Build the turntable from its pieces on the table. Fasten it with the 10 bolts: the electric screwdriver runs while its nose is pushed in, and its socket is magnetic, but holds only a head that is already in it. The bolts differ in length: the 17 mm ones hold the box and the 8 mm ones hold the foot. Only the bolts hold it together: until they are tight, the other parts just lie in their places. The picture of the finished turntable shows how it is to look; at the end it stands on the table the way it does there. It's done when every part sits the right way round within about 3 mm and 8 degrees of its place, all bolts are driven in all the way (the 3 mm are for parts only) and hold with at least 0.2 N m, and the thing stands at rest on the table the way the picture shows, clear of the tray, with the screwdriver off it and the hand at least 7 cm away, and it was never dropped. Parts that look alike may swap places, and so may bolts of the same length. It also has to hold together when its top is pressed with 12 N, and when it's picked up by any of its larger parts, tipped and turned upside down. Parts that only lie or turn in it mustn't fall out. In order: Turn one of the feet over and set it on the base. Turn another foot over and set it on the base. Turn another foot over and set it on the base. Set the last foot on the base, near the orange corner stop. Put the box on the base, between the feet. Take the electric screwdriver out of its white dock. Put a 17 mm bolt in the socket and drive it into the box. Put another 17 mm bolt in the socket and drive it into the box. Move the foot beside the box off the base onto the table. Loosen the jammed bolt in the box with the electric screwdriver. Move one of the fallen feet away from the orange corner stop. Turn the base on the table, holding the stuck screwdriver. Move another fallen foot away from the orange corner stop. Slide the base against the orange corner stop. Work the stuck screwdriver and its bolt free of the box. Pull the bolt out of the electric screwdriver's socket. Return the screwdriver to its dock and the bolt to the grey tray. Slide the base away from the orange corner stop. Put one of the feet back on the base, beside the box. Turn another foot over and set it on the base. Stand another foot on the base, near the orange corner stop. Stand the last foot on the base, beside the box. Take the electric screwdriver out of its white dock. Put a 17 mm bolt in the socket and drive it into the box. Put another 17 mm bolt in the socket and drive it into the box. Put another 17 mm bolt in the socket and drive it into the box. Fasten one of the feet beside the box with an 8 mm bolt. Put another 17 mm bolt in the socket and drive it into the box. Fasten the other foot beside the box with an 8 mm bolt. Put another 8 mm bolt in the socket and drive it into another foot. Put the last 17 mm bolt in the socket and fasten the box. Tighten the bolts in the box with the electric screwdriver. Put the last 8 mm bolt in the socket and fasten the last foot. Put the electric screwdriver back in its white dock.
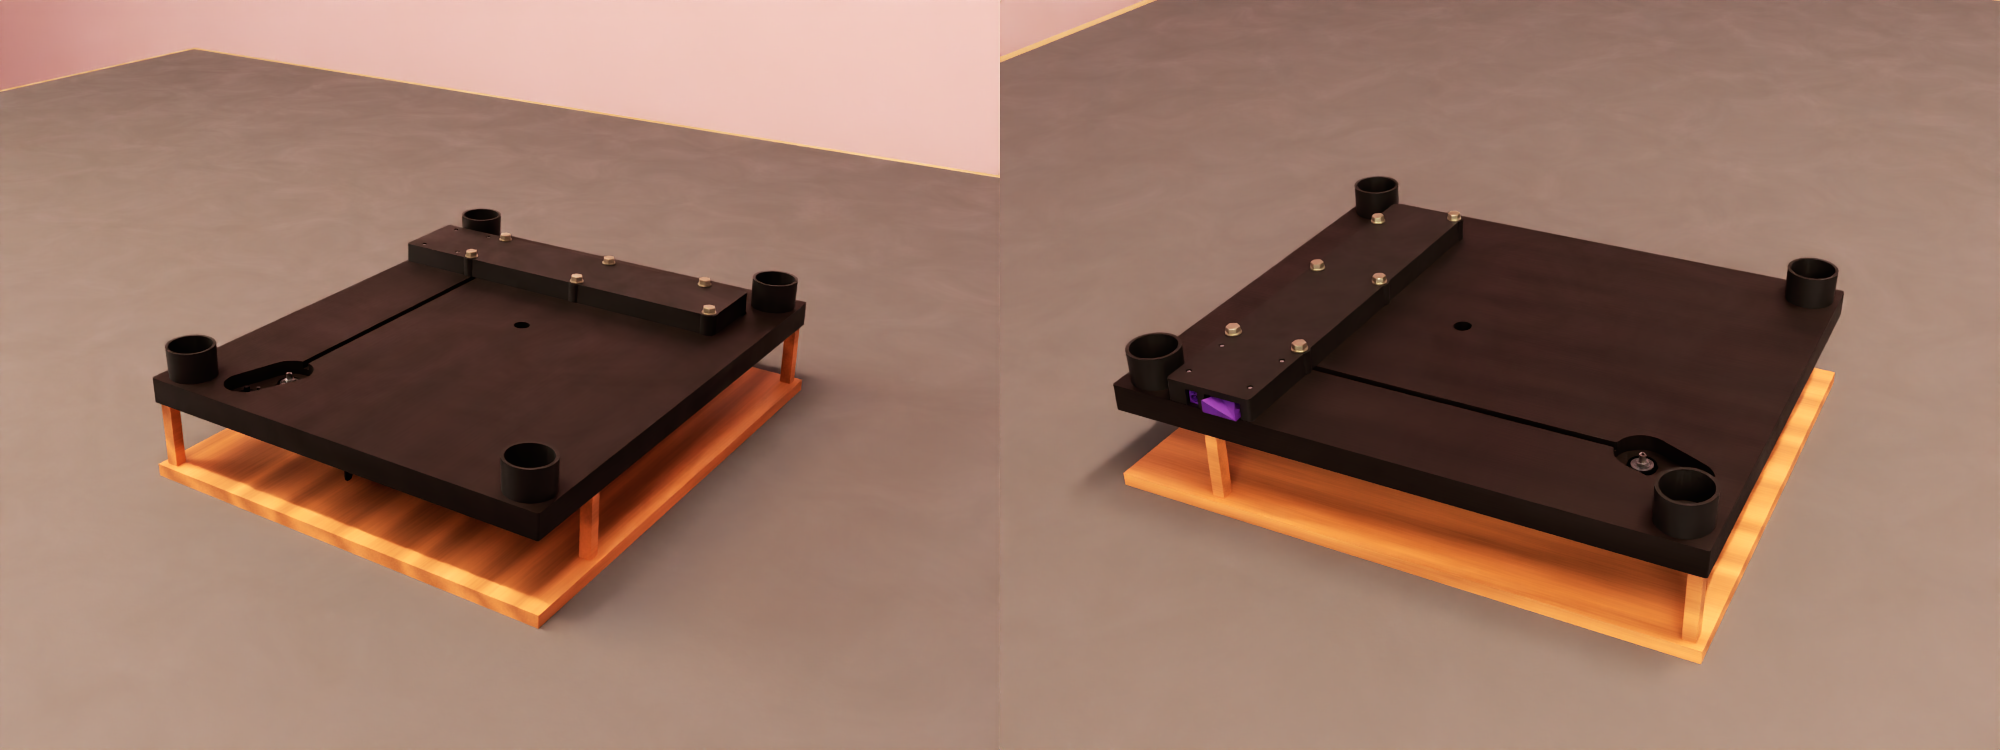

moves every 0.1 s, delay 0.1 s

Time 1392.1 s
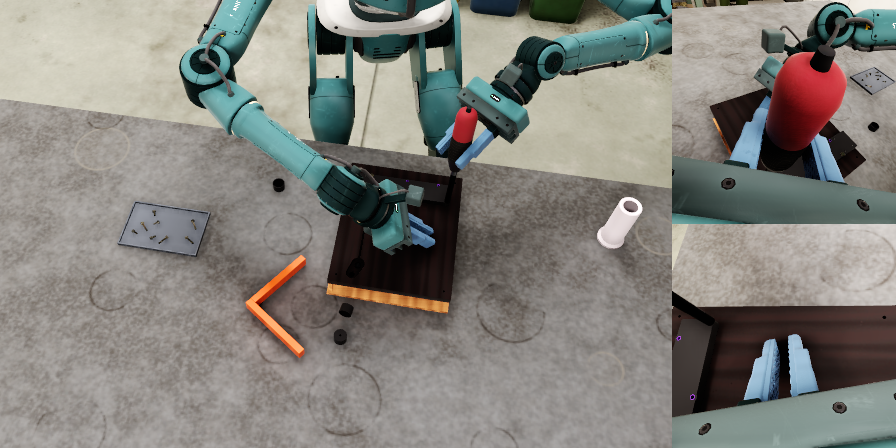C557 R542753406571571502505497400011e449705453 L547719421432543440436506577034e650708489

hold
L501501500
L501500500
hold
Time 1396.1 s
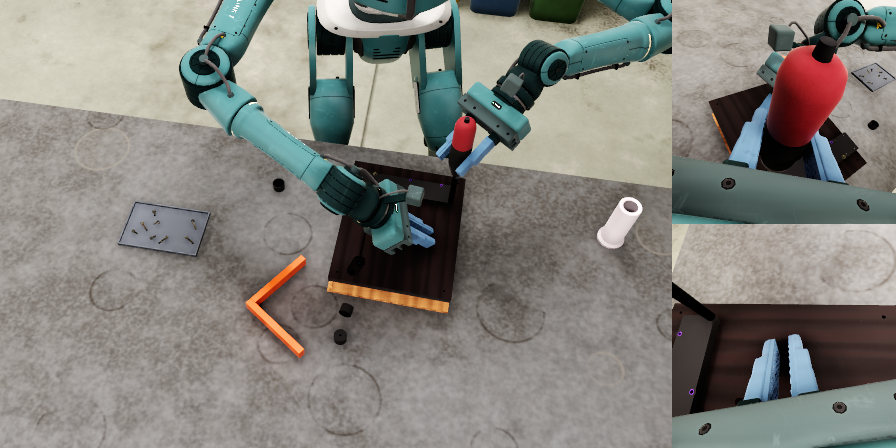C557 R542753406571570502505497400011e449705453 L547720418432548444437501577034e649705486

hold
hold
hold
hold
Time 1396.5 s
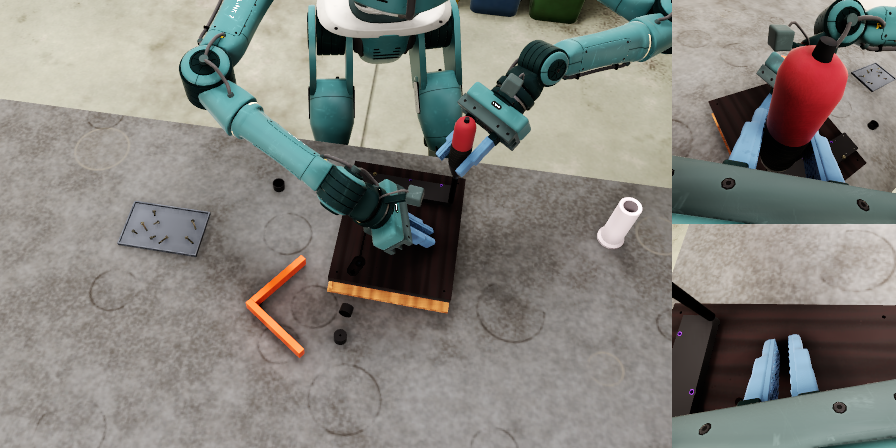C557 R542753406571570502505497400011e449705453 L547720418432548444437501577034e649705486

hold
hold
hold
hold
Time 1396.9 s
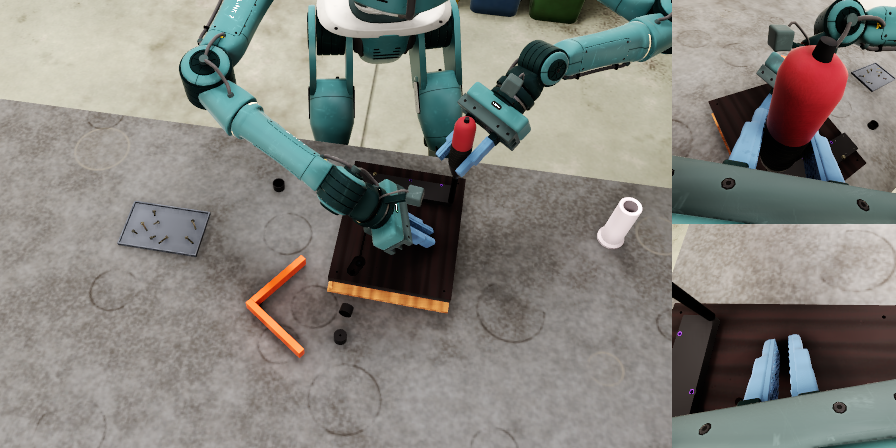C557 R542753406571570502505497400011e449705453 L547720418432548444437501578035e649705486

hold
hold
hold
hold
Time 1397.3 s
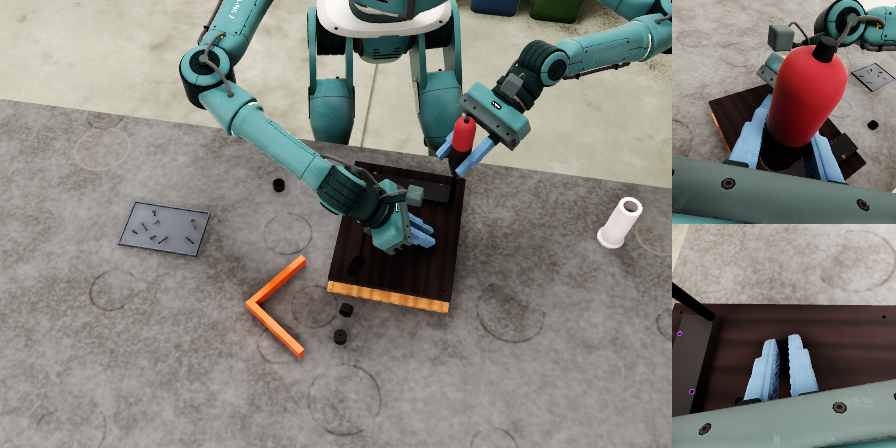C557 R542753406571570502505497400011e449705453 L547720418432548444437501578035e649705486

hold
hold
hold
hold
